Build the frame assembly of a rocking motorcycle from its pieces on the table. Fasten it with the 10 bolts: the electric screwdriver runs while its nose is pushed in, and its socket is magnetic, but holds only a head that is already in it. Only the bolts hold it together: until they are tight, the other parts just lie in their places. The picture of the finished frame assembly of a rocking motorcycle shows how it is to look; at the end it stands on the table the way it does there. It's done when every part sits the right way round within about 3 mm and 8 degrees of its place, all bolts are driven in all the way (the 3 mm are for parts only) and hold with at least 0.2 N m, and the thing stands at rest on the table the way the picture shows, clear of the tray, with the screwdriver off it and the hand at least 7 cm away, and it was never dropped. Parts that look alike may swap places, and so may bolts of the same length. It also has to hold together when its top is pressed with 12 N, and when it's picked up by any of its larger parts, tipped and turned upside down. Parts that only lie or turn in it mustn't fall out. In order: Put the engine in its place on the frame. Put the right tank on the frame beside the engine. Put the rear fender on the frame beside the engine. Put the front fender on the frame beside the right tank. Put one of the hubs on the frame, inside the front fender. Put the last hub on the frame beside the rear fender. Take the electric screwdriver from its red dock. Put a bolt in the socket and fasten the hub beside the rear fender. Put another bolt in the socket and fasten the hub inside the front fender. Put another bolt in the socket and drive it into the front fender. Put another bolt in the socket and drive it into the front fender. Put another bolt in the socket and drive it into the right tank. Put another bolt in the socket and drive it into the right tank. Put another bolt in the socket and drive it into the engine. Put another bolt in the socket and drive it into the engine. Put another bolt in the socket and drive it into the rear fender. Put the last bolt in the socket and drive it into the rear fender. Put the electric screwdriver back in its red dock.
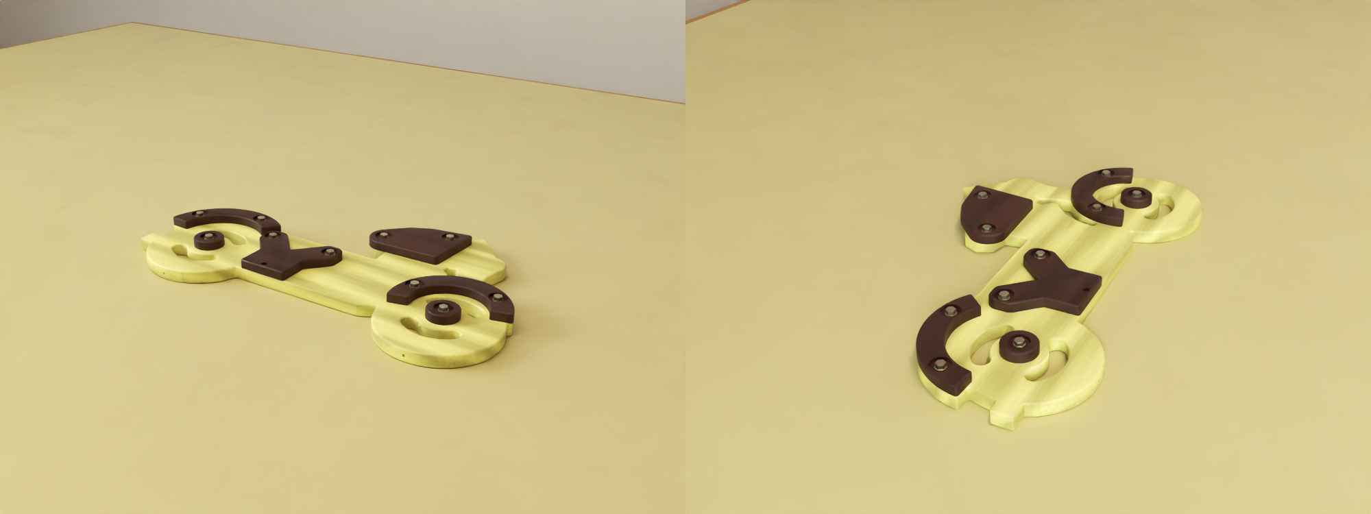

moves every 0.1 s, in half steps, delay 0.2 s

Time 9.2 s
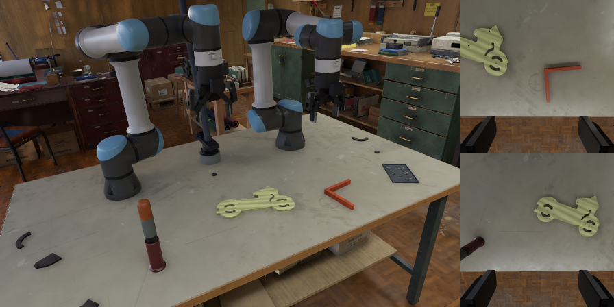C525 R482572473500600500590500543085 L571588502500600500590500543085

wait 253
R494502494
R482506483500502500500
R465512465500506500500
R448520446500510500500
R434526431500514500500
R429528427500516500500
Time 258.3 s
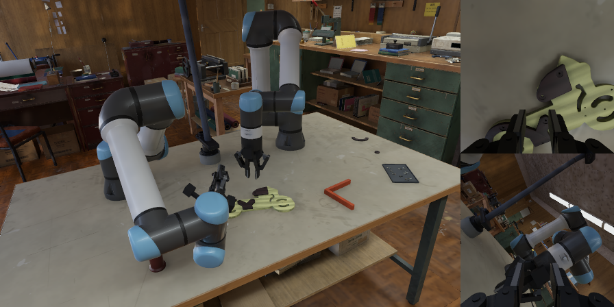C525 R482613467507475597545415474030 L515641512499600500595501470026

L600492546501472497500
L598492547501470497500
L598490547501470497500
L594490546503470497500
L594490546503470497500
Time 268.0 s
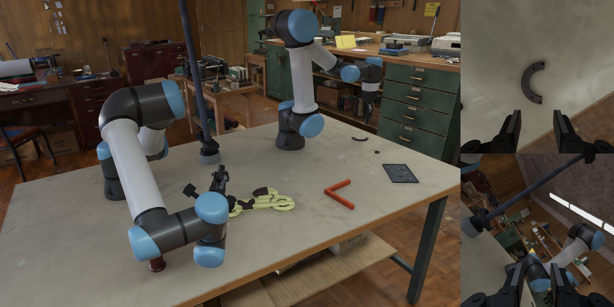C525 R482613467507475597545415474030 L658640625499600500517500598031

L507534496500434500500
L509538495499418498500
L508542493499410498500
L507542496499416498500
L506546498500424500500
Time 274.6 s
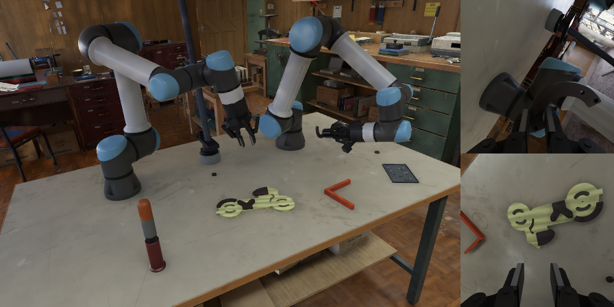C525 R508602498533595500406532510030 L586623553423516562459414470016

R532490527455474456500 L429476429532484525500
R535490528455476456500 L429476429532484525500
R537494528455478456500 L429478429532484525500
R539498523459482459500 L429478427531484523500
R541502516467486465500 L428476430530486521500
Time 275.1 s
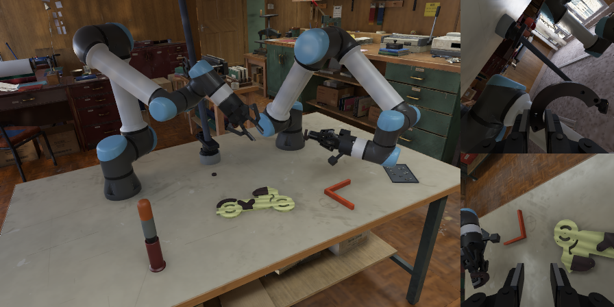C525 R517598505568569477427561469030 L567616534416482551482420442016

R536508507476490474500 L426474430529486522500
R527514499489496485500 L424474433528486520500
R516512497 L428474444525488517500
R508508497499500498500 L435476457520490514500
R501504497 L449478473514492510500
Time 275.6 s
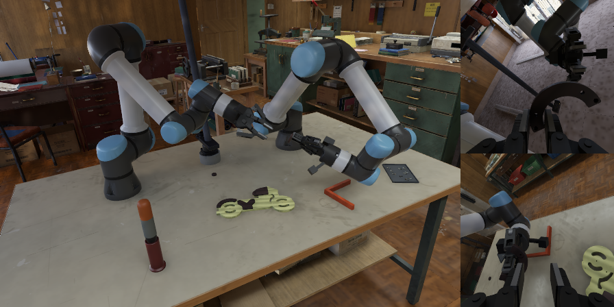C525 R524599507581550471442566452030 L547609517417457535501435424016

L465484491
L480490498
L494496500503498501500
hold
L502500499500500500500
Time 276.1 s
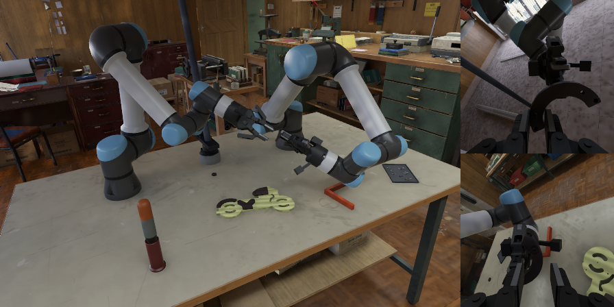C525 R524599507582550471442566452030 L539605514418451529507441420016

L500500500
hold
hold
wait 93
R504502499
R510506499
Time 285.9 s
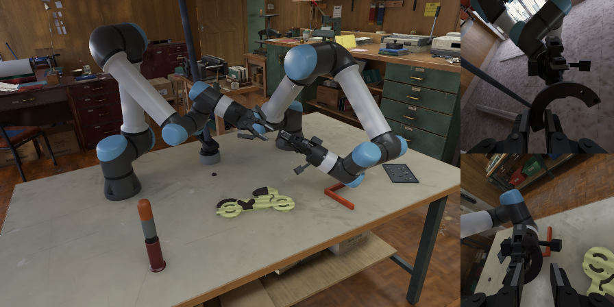C525 R524600507582550471442566452030 L539605514418451529507441420016

R516510497500498500500
R521512493
R519512494
R513510495
R509506497
